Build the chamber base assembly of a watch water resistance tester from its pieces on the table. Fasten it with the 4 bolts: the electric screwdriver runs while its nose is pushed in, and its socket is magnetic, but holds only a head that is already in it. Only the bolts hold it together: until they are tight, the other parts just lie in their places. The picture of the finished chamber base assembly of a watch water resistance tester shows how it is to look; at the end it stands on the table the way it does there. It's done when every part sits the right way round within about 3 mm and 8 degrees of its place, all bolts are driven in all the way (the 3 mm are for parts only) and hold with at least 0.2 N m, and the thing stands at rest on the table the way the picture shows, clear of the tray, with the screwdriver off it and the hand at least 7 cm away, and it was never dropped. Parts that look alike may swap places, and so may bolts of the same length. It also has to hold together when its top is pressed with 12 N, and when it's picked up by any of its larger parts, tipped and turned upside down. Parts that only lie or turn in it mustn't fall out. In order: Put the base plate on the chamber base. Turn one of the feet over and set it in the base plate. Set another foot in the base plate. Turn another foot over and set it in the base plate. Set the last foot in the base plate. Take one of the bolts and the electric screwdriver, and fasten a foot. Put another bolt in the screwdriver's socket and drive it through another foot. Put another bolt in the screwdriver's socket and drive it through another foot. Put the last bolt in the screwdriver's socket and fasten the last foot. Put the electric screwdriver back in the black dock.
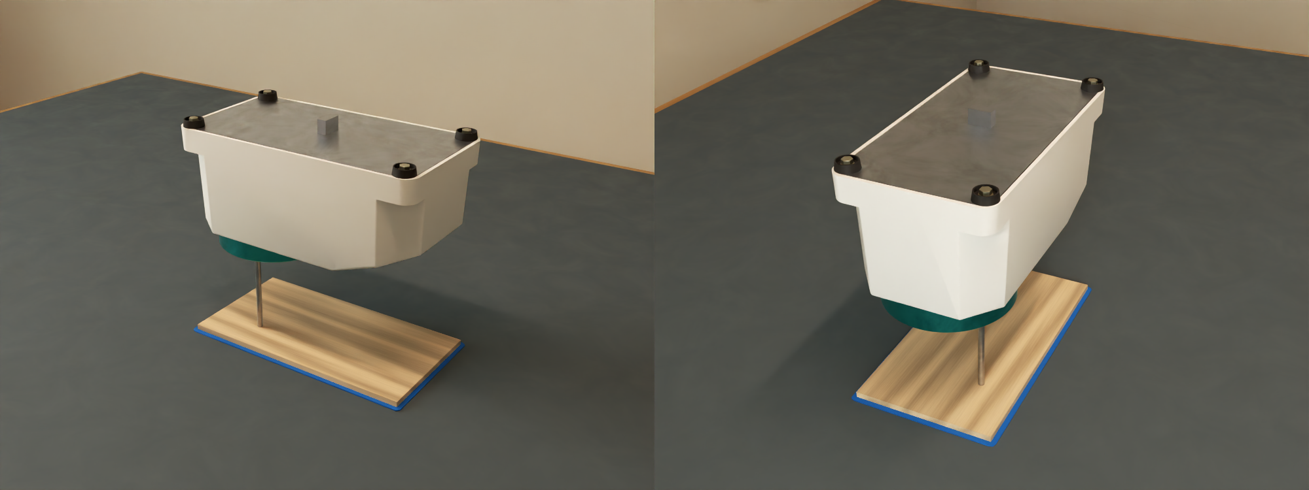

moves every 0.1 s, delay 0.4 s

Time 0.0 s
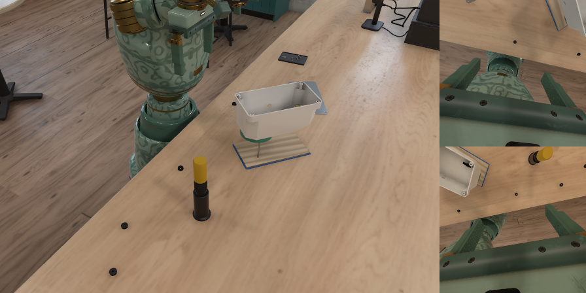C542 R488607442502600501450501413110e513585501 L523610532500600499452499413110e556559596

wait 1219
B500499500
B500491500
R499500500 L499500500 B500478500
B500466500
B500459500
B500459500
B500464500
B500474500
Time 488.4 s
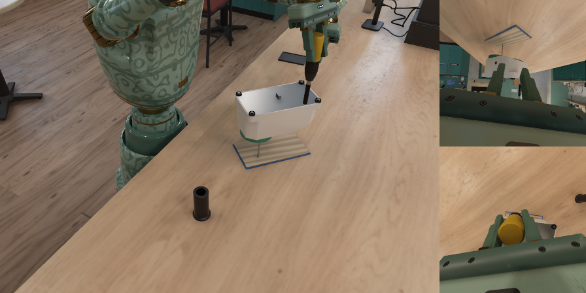C542 R558609449524593472421502439032e478566450 L579652527466559427586488451029e557629625

R456512470
R456512470
R456513470
R457513470
R458513472
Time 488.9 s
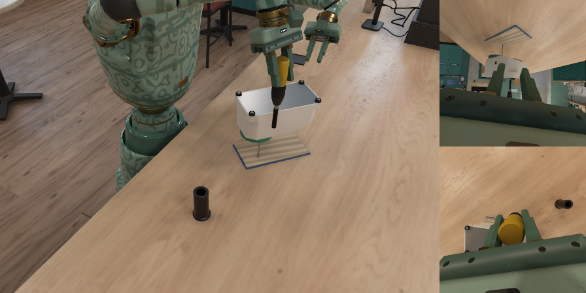C542 R536615431524593472421502439032e456567432 L579652527466559427586488451029e557629625

R457514473
R456515475
R457516477
R461517479e463531495
R470516484
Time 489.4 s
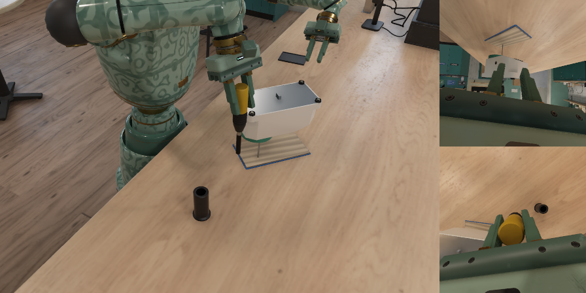C542 R513623415524593472421502439032e432575421 L578652527466559427586488451029e557629625

R480515488
R490514494
R496513499
R499507501
R500501501
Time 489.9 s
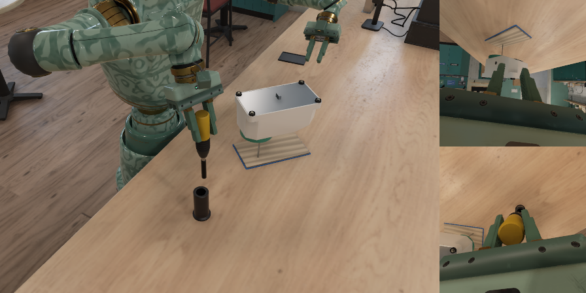C542 R494632404524593473421502439032e411589418 L578652526466559427586488451029e557630625

hold
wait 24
R500502500
R500507499
R500518500
R499527501
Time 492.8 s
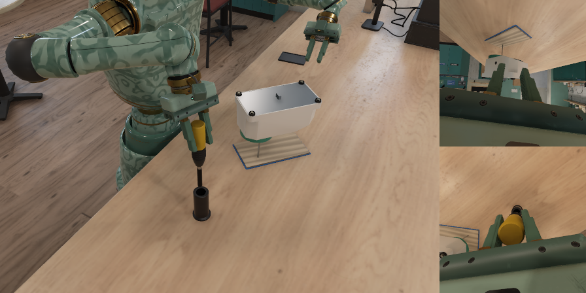C542 R493637403523593472421501439032e409592418 L578652527466559427586488451029e557630625

R499531502
R500530502
R500529502
R499527502
R499520500
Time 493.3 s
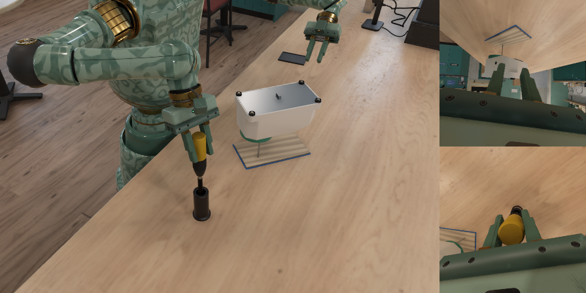C542 R493645403523593472421501439032e409595417 L578652527466559427586488451029e557630625

R500512499
R500507499
R500505500500500500524
hold
hold
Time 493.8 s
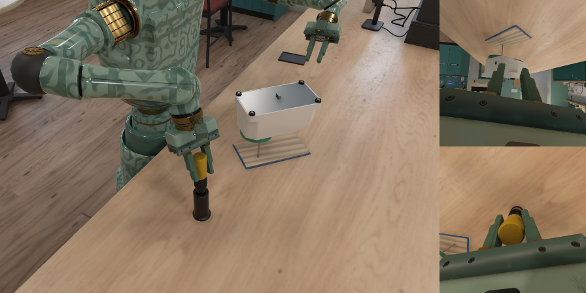C542 R493660403523593472421501439032e409599417 L578652527466559427586488451029e557630625

R499500500
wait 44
R498495502
R496489504
R494482507
R492475511
